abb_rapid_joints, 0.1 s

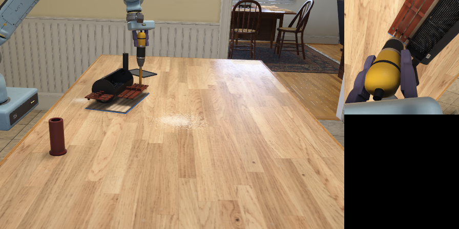R joints -8 34 12 76 -46 82 -120, 638 111 216, 13 -22 -97, -84 -54 1, 36. Torso joints 404. Base. Camera 832 -1459 488, -3 94 -34, 100 4 3
MoveAbsJ [-8.3,34.1,12.1,75.6,-46.3,82.2,-120.2], vmax, fine, tool0;
g_MoveTo 35.7;
Set_torso [404.2];
Set_base [0.0,0.0,0.0];

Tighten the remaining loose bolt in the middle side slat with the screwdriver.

MoveAbsJ [-8.2,33.9,12.1,76.9,-46.0,80.4,-118.9], vmax, fine, tool0;
g_MoveTo 0.1;
